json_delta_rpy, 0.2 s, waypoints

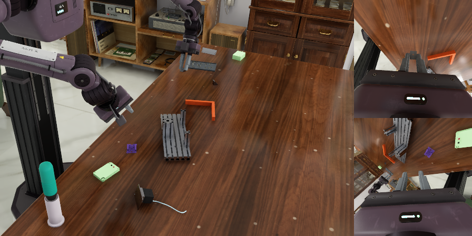R 463 -189 209, 4 68 -73, -54 -60 -59, 30. L 437 448 101, 0 -48 -88, 98 -15 8, 17. Base. Camera 975 -1108 873, -28 79 -54, 93 36 4

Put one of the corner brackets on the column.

{"right": {"position": {"x": 3.2, "y": 33.8, "z": 13.8}, "rotation": {"roll": 14.8, "pitch": 8.3, "yaw": -6.0}}, "left": {"position": {"x": 3.9, "y": -51.1, "z": 17.3}, "rotation": {"roll": -6.8, "pitch": -1.4, "yaw": -1.4}, "grip": 0.00}}
